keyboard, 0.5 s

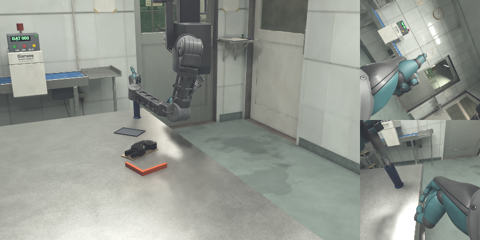R -104 640 2204, -59 76 -26, -24 14 96, 4, tips 18 33 107, 18 60 108, 6 43 74, -10 41 66. L -237 436 2323, 58 -21 79, 81 9 -57, 0, tips 67 -94 80, 22 -33 69, 5 -30 59, -11 -28 55. Base. Camera 700, 0 30 95, 100 1 0

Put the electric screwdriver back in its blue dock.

L> f30
